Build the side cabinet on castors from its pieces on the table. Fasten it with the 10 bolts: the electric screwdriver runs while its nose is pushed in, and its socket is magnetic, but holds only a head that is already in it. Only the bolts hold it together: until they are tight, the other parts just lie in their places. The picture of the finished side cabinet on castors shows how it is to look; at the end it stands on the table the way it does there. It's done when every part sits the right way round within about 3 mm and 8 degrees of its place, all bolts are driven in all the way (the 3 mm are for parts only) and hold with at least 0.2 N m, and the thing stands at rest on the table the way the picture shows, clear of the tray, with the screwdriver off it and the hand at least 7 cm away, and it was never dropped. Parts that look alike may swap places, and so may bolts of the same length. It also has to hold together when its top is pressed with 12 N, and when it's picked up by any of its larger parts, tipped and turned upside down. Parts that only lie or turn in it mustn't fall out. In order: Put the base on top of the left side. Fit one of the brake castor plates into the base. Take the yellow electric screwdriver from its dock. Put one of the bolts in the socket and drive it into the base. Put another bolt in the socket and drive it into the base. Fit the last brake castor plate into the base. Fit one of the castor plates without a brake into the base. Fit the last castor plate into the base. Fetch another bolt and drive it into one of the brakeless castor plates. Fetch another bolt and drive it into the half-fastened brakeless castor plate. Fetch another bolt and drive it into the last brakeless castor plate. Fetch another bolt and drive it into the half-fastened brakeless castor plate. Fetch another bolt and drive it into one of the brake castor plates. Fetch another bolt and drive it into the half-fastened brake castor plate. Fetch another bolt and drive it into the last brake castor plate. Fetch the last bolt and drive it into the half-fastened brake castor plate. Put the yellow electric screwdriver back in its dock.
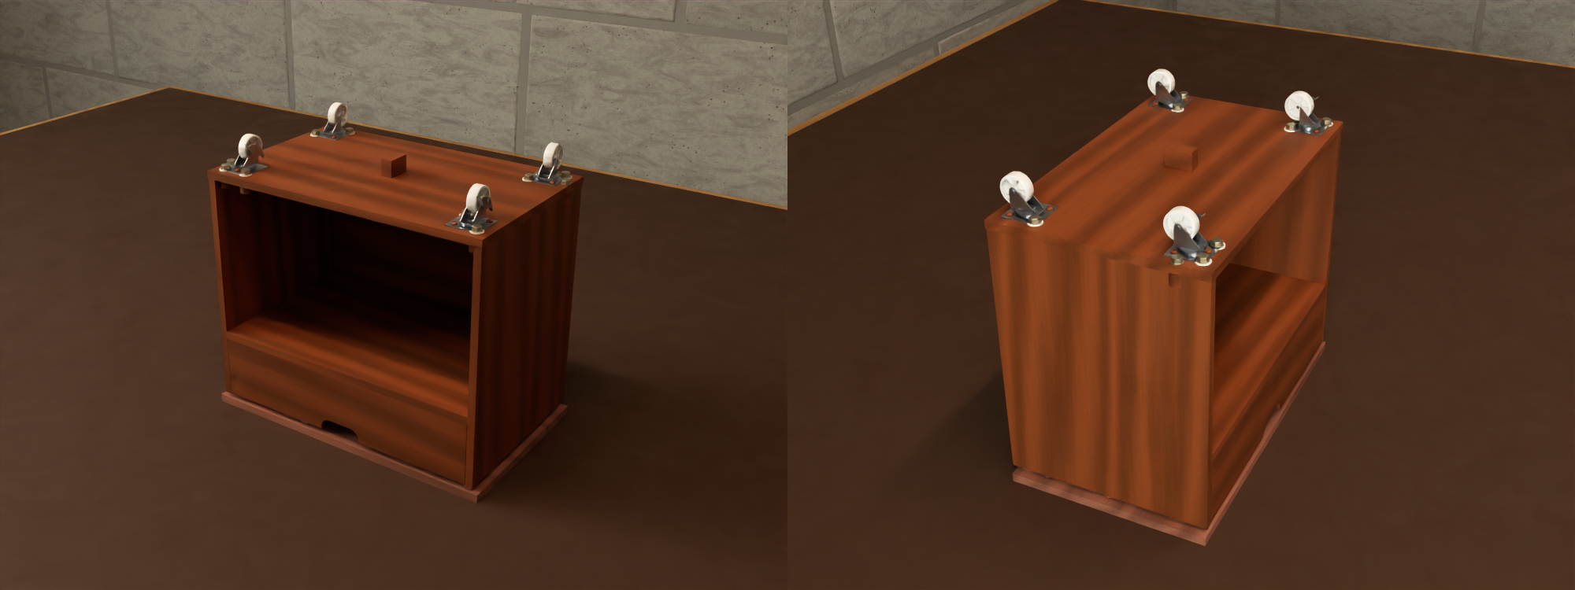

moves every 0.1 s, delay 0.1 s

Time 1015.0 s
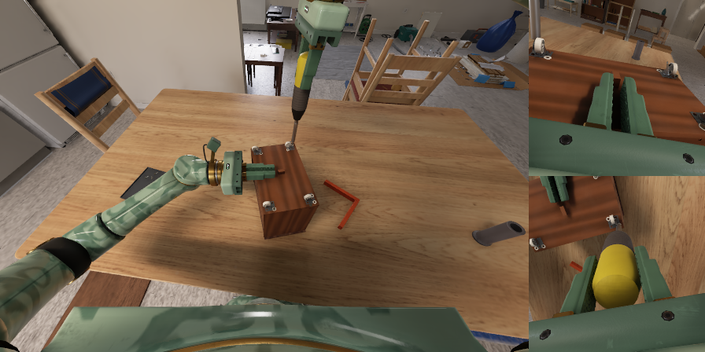C554 R523550351490599497486502599037e581507303 L510593323600502507507500400010e405596268 E500554

hold
R501499499
hold
R500500499
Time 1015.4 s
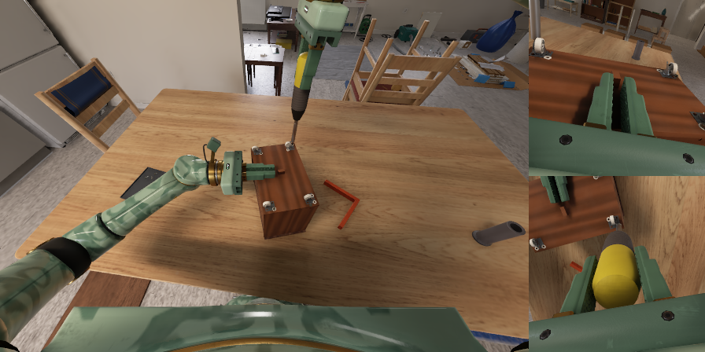C554 R523550351490599497486502599037e581507303 L510593323600502507507500400010e405596268 E500554

hold
R499500499
R499500499
R499501499
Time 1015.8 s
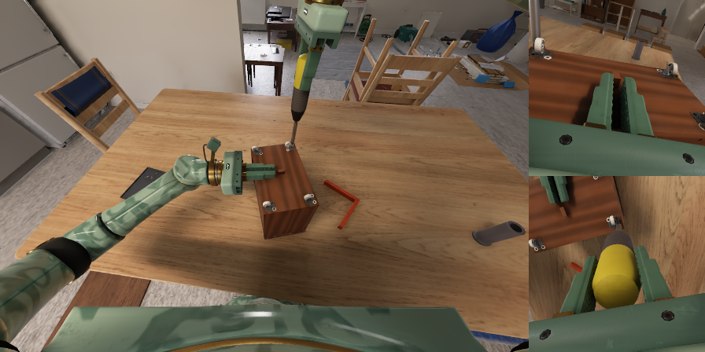C554 R522551351490599497486502599037e581507303 L510593323600502507507500400010e405596268 E500554

R499501499
R500502499
R500503500
R501502500
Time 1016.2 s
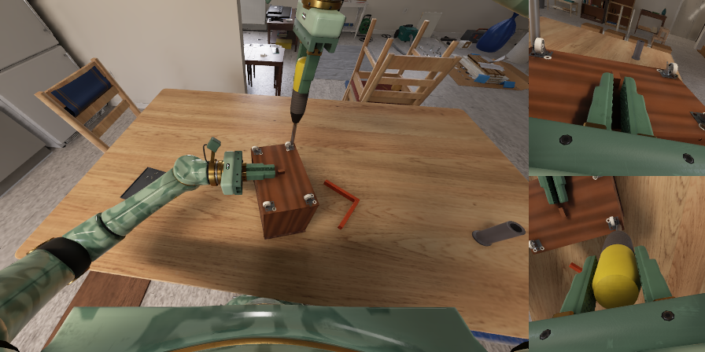C554 R522552351491600497486502599037e581508303 L510593323600502507507500400010e405596268 E500554

R500498499
hold
hold
hold
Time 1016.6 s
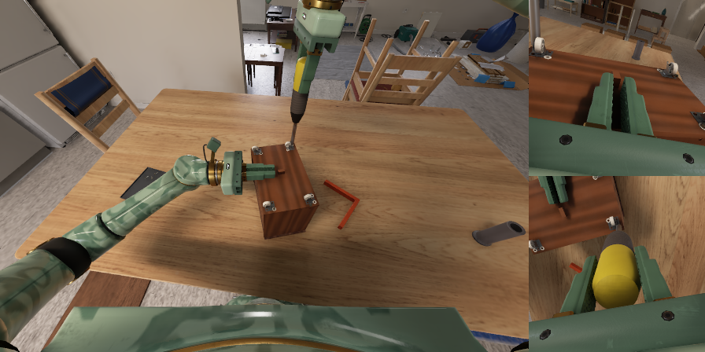C554 R522552351491600497486502599037e581508303 L510593323600502507507500400010e405596268 E500554

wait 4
R500499499
R500500499
hold
R498500499
hold
R499501498
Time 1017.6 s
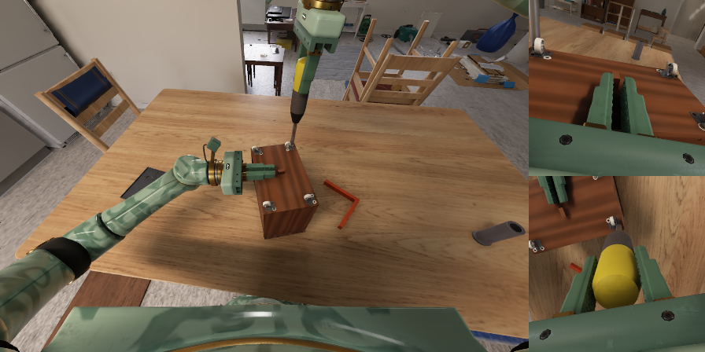C554 R522552351491600497486501599037e581508303 L510593323600502507507500400010e405596268 E500554

R502501497
R504500499
R503500501
R501500503
